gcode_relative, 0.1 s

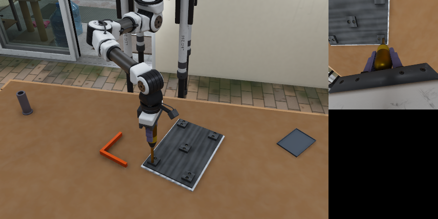R 832 134 935, 0 0 -100, 99 -13 0, 35. Base. Camera 1552 299 1671, -75 -13 -64, -17 98 1

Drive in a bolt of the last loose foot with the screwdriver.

G91 G1 X0.0 Y0.0 Z0.0 A0.0 B0.0 C0.0 S0.9
